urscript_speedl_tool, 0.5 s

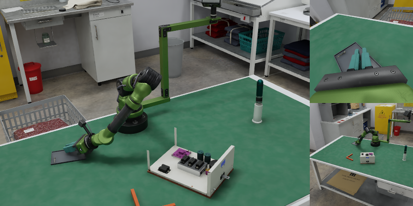R -423 880 1296, -86 42 29, 32 0 95, 9. Camera 905, -2 46 89, 100 4 0

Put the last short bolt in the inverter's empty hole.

speedl(in_tool([-0.002, 0.002, 0.003, 0.01, 0.00, -0.01]), a=5)
rq_move(238)
